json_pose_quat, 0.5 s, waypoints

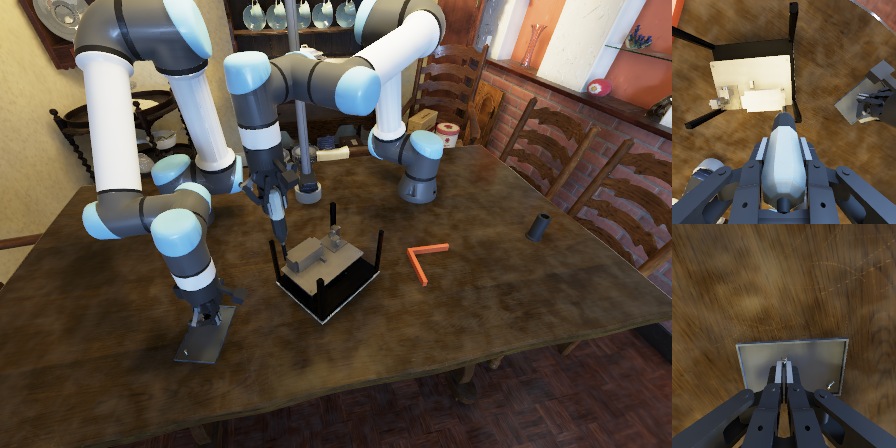R 513 -291 817, -1 -3 -100, 94 -33 0, 2. L 390 -114 1035, 0 3 -100, 50 -86 -3, 32. Camera 957 -89 1446, -74 15 -66, 20 98 0
{"right": {"position": [0.513, -0.291, 0.817], "rotation": [0.007, 0.815, 0.579, -0.014], "gripper": 0.002}, "left": {"position": [0.390, -0.114, 1.035], "rotation": [0.015, -0.965, -0.260, -0.005], "gripper": 0.032}}

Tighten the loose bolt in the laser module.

{"right": {"rotation": [0.007, 0.815, 0.579, -0.015], "gripper": 0.000}, "left": {"position": [0.385, -0.071, 1.078], "rotation": [0.005, -0.965, -0.260, 0.002], "gripper": 0.023}}
